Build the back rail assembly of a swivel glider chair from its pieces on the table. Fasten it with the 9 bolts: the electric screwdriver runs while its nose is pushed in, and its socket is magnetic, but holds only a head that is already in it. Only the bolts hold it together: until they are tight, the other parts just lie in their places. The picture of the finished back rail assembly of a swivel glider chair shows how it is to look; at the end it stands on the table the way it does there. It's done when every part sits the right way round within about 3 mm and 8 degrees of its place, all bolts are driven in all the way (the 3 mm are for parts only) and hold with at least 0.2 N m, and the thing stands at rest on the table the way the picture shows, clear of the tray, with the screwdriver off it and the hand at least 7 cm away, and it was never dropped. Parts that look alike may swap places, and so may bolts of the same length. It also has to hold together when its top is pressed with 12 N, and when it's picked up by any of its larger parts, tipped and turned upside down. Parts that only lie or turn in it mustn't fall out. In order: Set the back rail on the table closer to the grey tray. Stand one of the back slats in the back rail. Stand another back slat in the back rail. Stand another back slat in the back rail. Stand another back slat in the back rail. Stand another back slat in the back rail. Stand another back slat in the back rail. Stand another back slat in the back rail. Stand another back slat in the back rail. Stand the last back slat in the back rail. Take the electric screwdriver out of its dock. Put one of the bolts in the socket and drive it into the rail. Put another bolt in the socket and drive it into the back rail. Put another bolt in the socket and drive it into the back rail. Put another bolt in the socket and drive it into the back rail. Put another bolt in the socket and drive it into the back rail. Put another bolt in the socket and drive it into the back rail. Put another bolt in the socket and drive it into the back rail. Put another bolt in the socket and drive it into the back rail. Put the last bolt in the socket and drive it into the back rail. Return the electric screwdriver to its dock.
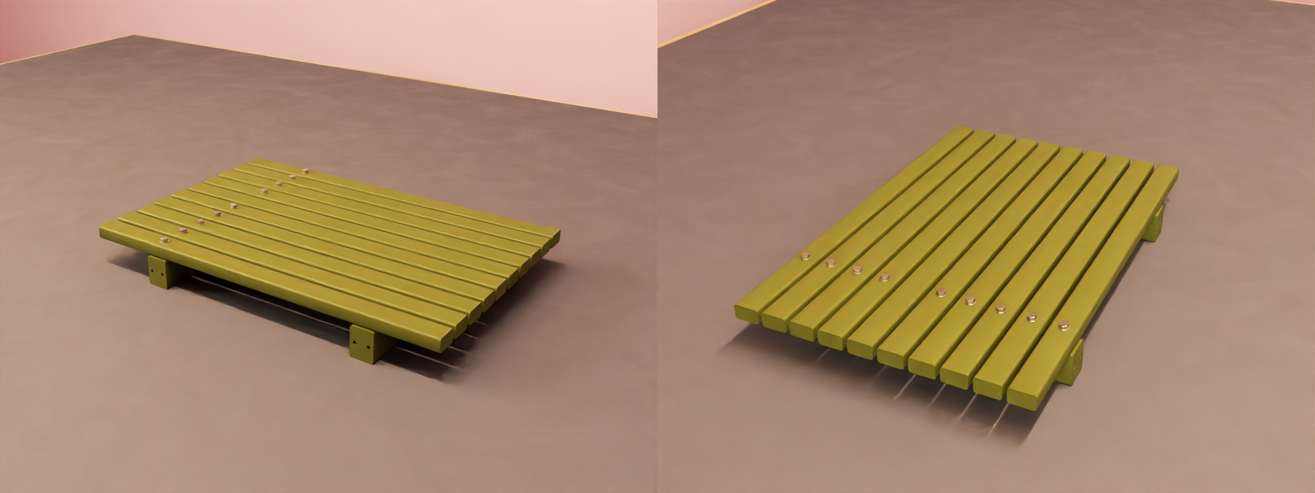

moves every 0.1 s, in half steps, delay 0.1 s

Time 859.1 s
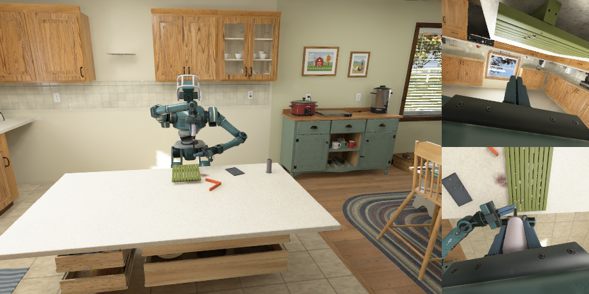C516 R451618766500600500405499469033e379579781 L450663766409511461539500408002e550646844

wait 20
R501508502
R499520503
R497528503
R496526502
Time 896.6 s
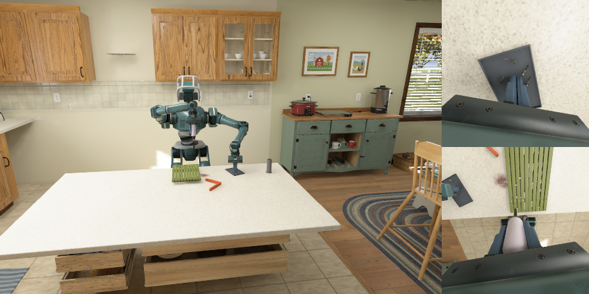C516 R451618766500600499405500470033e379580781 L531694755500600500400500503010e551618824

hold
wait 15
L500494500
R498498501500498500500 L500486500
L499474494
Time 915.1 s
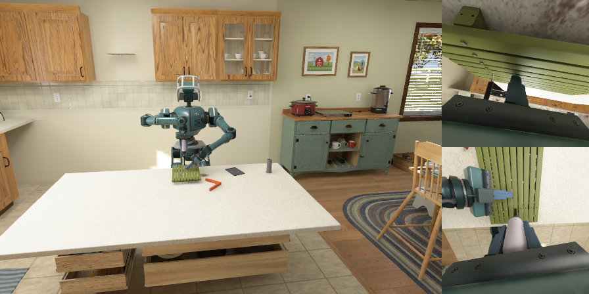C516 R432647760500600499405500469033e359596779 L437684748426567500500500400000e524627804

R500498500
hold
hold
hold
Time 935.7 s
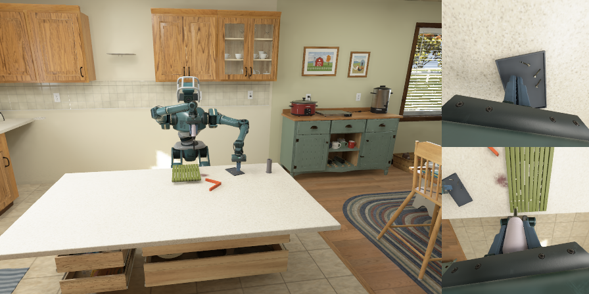C516 R451619766500600499405500469033e379582781 L537689754498600500400498493002e553613825

L444468508494464525500e517488523
Re500498500 L421476510492452536500
L412482514494446545500
L412480514496442548500
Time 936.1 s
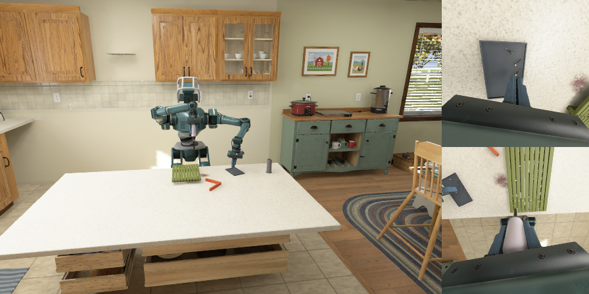C516 R451619766500600499405500469033e379581781 L522683756477597491411475462002e557611831

L412482514501444550500
L409480513506446552500
L409480513510450555500
L412476514512452556500
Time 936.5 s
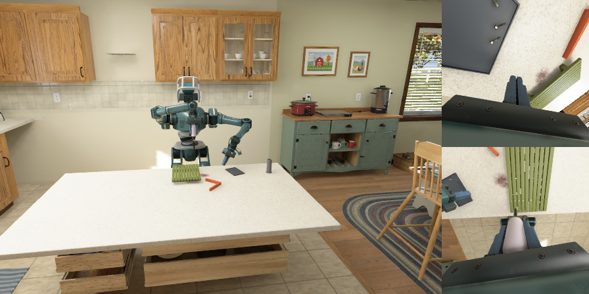C516 R451619766500600499405500469033e379582781 L503679759449583479447450431002e560615838

L413474516518454558500
L413474518520456559500
L413472516523462560500
L413472516526466561500
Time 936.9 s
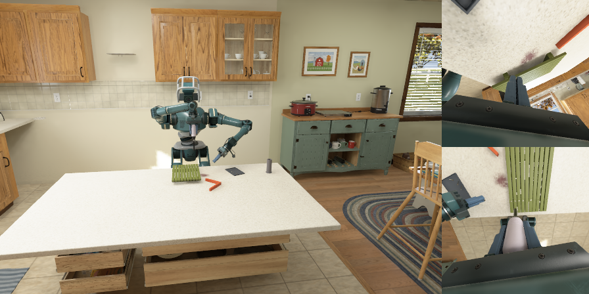C516 R451619766500600499405500469033e379582781 L484674763426560469495449414002e561620842

L411470517530470561500
L411470517530474561500
L415468517530478561500
L421470514532482560500
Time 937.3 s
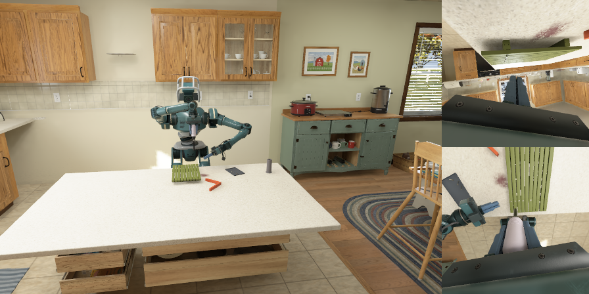C516 R451619766500600499405500469033e379582781 L466667766413531463530476408002e559630842

L430476510527488549500
L440486503518494536500
L453494497511498519500
L468500493
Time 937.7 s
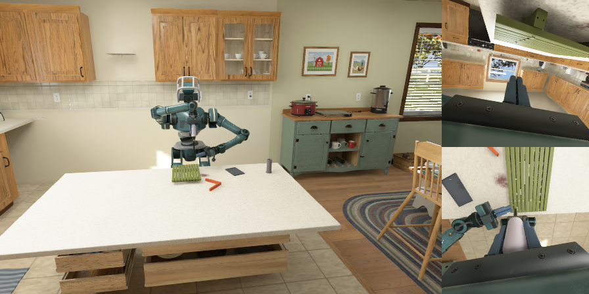C516 R451619766500600499405500469033e379582781 L453664767409513461539500408002e554641841

L484502494501500502500
hold
hold
L500500500
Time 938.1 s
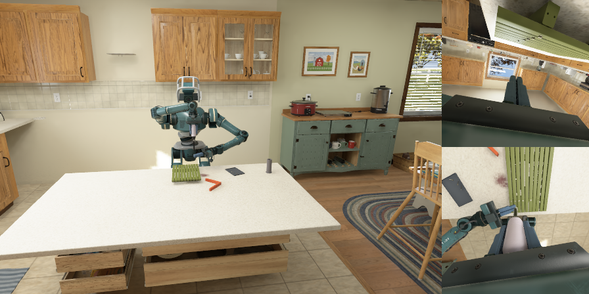C516 R451619766500600499405500469033e379582781 L450664766409512461539501408002e552642840

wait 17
R500500500
R498512501
R498522501
R498528501
R499526503
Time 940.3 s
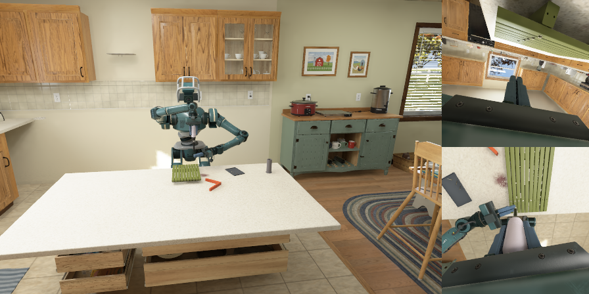C516 R451622766500600499405500469033e378584780 L450664766409512461539501408002e552642839

R499520503
R501514502
R502512499
R502512499 L500498500
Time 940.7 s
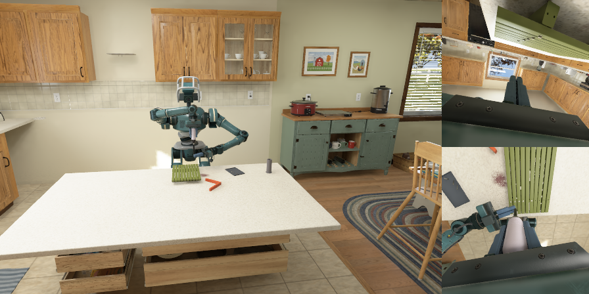C516 R451627766500600499405500469033e378585780 L450664766409512461539501408002e552642839

R500512500 L498494501498500501500
R498514501
hold
R500508500
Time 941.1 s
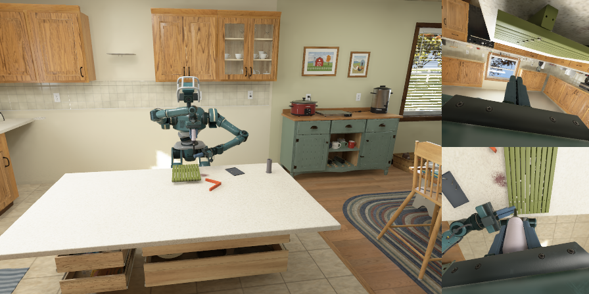C516 R451628766500600499405500469033e378586779 L450665766409513461539500408002e553642839

L500494500
R500504500
R500498500
R503492501
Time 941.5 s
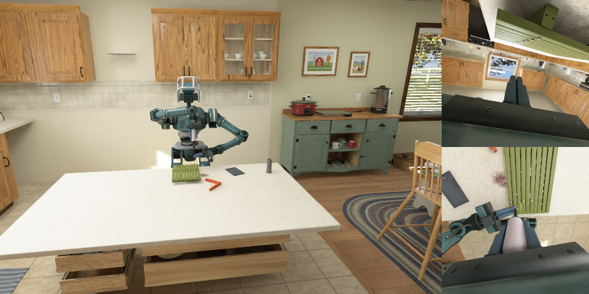C516 R451628766500600500405500469033e378586779 L450664766409513461539500408002e553642839

R503494501
R502496499
hold
R500496500
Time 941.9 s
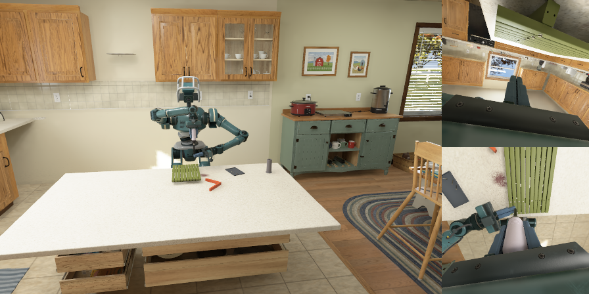C516 R451627766499600500405499469033e378586780 L450664766409512461539500408001e553642840

hold
hold
hold
hold
L500502500500500500514
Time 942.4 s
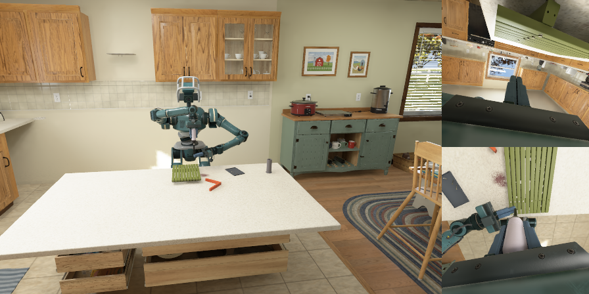C516 R451627766500600500405499469033e378586780 L450664766409512461539500408000e552642840

L500502500500500500513
hold
hold
hold
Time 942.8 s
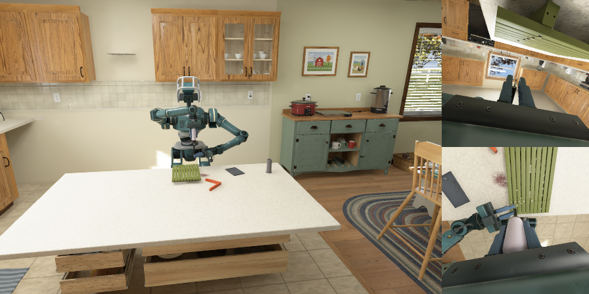C516 R451627766500600499405500469033e378585780 L450664766409512461539500408014e552643840

L509500505
L521498508
L539498500501502493500e520466506
R500496500 L551500481503506483487
R495496498 L532506459505514472500e503440454
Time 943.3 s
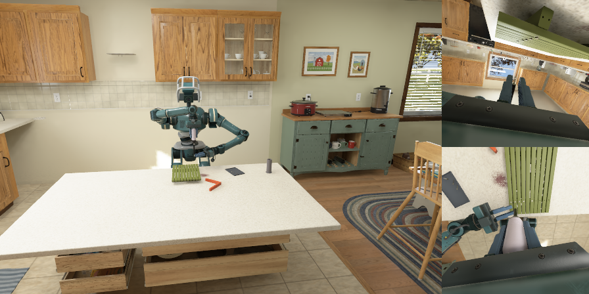C516 R451627766500600499405500469033e378585780 L456664766409515462538499408013e556636840

R488496497 L495518445508522459500
R470506492 L455528446510524454500
R451520485 L431534455508522455500
R436530481 L416536466509524461500
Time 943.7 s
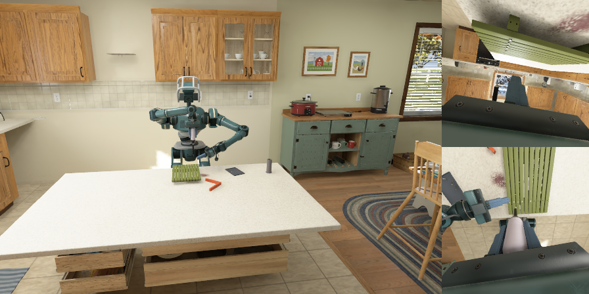C516 R447628765500600499405500469033e372587779 L453668755412542478523496403000e547623819

R430534481 L414536465508524465500
R431534483503502501500 L421532468508522470500
R438532484 L436528474507518477500
R455532488500500500500 L458530484504512485500
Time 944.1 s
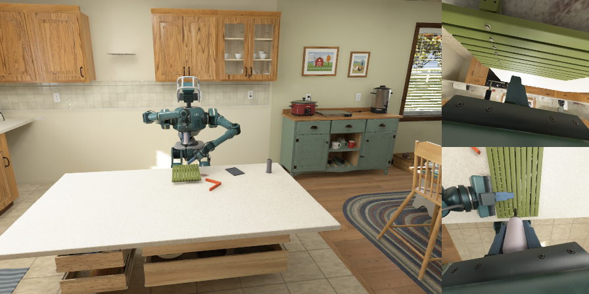C516 R432635761500600500405500470033e359592780 L436675748423563495505499400000e526618802

R473534493 L479534492503506492500
R488530497 L493530499
R496522500 L496522502
R498512501 L498512501
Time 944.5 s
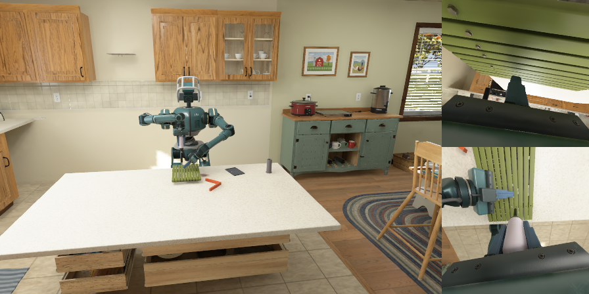C516 R427642760500600500405500469033e355596780 L432682747426567500501501400000e520621800

hold
hold
hold
hold
hold
